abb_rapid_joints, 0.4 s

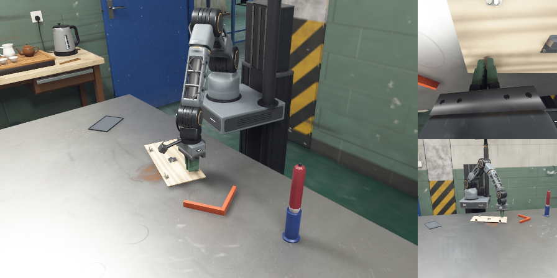R joints -47 45 100 0 34 -140, 380 341 796, 0 0 -100, 11 -99 0, 5. Torso joints 480. Base. Camera 825 1337 1477, -40 -79 -47, -89 46 -2
MoveAbsJ [-46.8,45.0,100.3,0.4,34.4,-139.6], vmax, fine, tool0;
g_MoveTo 4.8;
Set_torso [480.2];
Set_base [0.0,0.0,0.0];

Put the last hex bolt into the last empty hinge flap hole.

MoveAbsJ [-46.6,45.4,100.1,0.3,34.1,-139.7], vmax, fine, tool0;
g_MoveTo 5.3;
